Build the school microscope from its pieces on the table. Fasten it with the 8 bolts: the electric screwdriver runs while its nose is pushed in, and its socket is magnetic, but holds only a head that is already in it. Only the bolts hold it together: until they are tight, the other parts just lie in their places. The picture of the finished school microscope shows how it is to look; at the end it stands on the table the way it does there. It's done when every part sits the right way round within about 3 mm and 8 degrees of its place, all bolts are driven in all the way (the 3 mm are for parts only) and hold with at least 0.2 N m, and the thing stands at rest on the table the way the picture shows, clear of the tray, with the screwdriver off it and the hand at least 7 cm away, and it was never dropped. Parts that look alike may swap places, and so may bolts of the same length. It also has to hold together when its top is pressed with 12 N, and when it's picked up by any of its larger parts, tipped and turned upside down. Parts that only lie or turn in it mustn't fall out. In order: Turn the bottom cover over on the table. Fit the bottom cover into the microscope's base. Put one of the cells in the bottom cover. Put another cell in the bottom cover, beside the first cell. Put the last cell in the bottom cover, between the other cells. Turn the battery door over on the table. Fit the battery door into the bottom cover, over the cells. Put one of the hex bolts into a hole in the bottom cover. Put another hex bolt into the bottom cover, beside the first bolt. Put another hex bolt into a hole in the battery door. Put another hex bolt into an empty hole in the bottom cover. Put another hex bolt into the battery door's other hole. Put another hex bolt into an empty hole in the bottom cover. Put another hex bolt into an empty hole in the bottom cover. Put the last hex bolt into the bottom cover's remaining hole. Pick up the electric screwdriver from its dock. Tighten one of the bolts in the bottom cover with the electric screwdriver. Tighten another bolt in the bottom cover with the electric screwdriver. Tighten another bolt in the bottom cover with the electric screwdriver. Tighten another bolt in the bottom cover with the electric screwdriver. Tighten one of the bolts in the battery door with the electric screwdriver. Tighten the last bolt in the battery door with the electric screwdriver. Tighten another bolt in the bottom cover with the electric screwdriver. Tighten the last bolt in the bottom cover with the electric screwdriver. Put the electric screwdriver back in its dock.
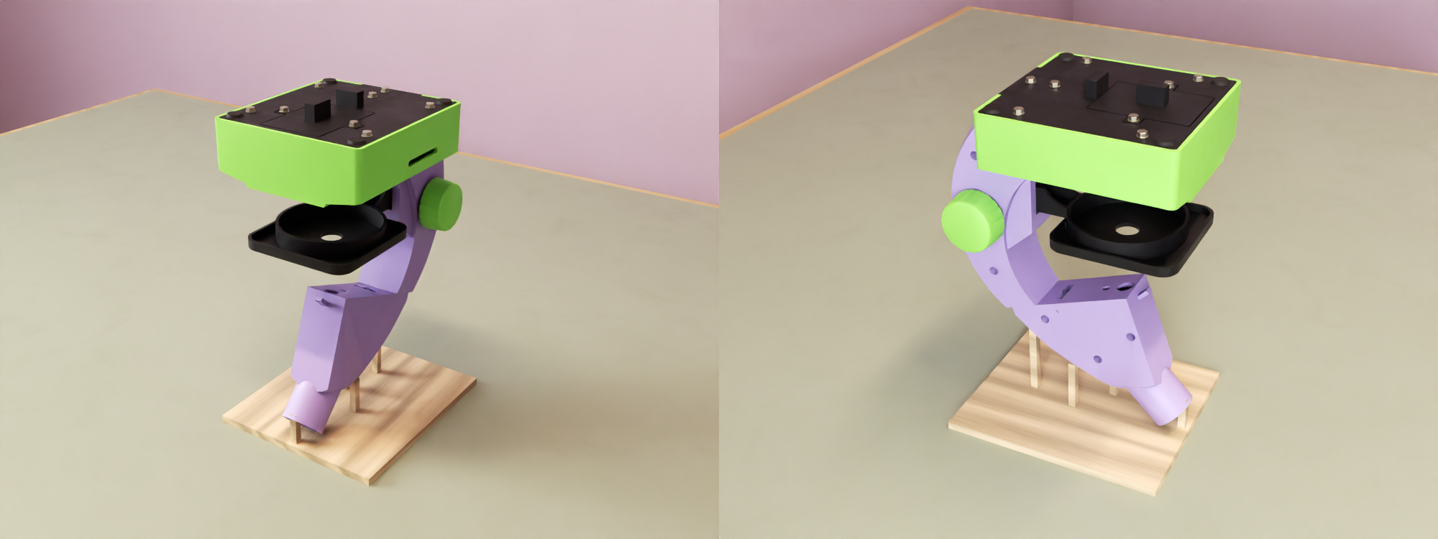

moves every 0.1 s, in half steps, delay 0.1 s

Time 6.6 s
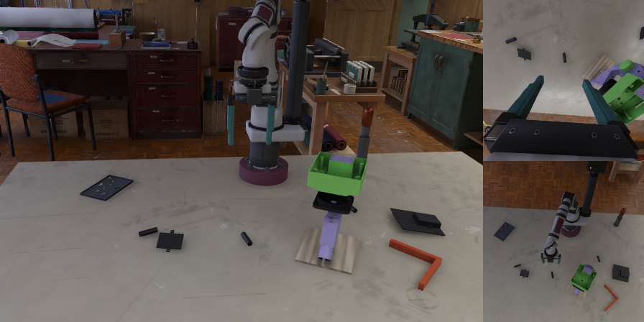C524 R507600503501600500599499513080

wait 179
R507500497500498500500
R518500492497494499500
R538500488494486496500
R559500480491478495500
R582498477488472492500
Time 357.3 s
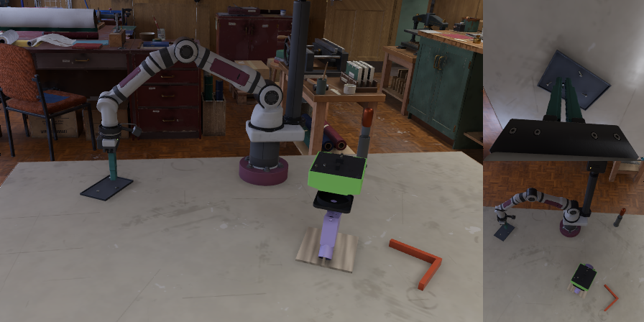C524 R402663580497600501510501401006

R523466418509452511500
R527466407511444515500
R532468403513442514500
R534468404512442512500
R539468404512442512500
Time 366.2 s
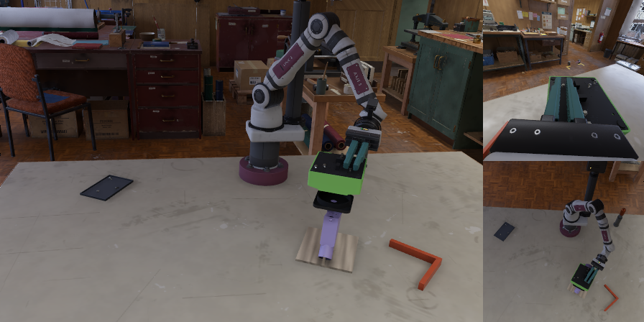C524 R564601481457521412410500543010

hold
hold
hold
hold
hold
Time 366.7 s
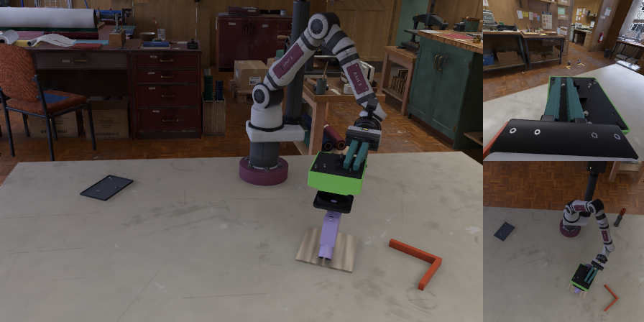C524 R564601481457521412410500543010

hold
hold
hold
hold
hold
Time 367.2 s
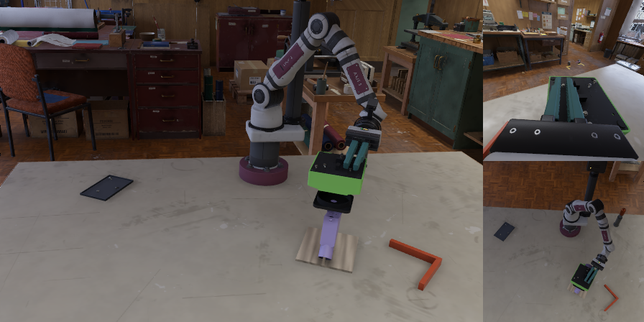C524 R564601481457521412410500543010

hold
hold
hold
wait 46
R500496500
R500492500
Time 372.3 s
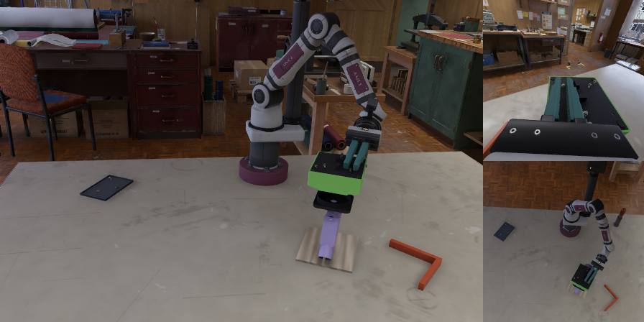C524 R564601481457521412410500543010

R497482499499502498500
R492472497500502496500
R482466493497506488500
R467468489496512480500
R449476483493522468500
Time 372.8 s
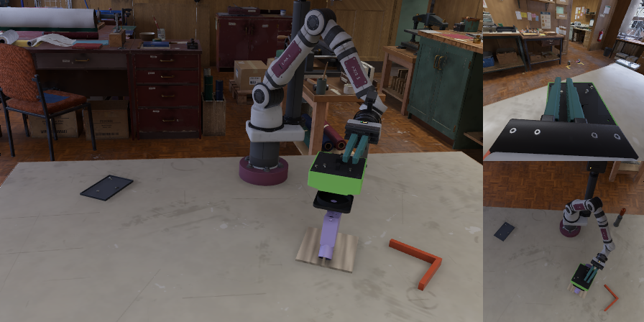C524 R562596480457523413411504545010

R437486480491528460500
R426500480489532455500
R421508480488532453500
R420514483485534452500
R419516485484538453505
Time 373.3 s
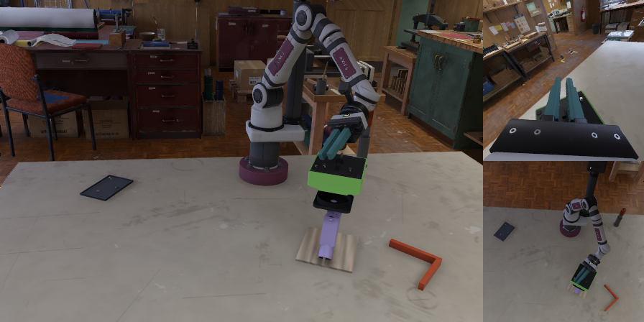C524 R545594475447533422431536563010

R419522490482540455500
R420528492482540455500
R420532496481540458497
R419532499481540458500
R419532501480542461500
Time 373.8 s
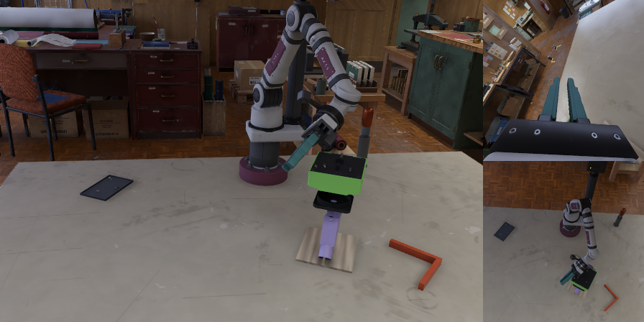C524 R523600473439546436475566571015

R419530501479544461500
R423530503479544463500
R423530508479544463503
R423530510478544464500
R422528512477546467500
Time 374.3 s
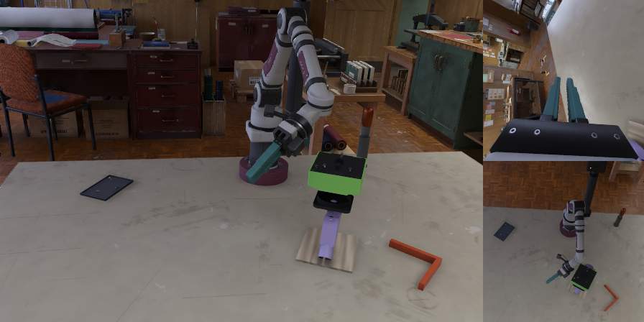C524 R502609474436558450526578557015

R422528512477548468500
R423528514478548470500
R425528518476548471500
R426528521476548471505
R427528523477550473500
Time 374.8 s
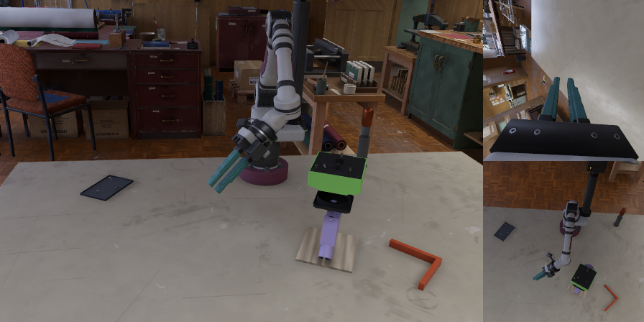C524 R482617478436568464565573521015

R428528525478550475503
R427528528476550476500
R428528530476552476500
R429526531477552477500
R432526534478552479500
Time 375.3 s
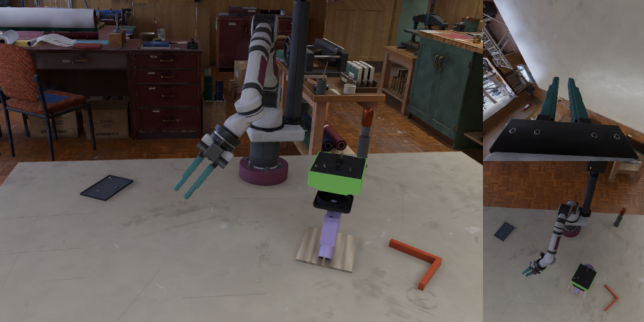C524 R464625485441577477580554474018

R433526536479552481500
R436526537479554481505
R434528540479554481500
R435526542479554483500
R438528543479554483500
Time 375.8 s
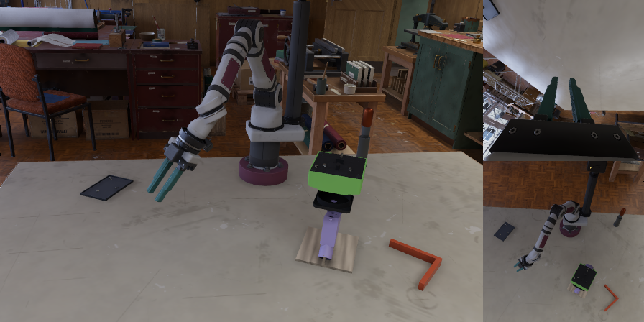C524 R447632494447584488565531430023

R440526542480556485500
R441526544481556487500
R442526547481556487500
R444526551481556487503
R444526551481558487500
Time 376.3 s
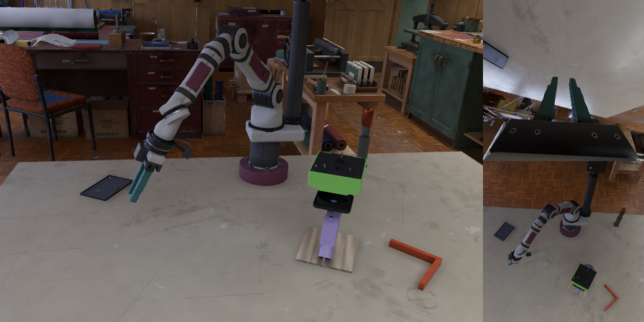C524 R432639506456590497526509404023

R446526552484558488500
R447526554484556488500
R448526556484556489500
R450526555484558489500
R453526558486558489500
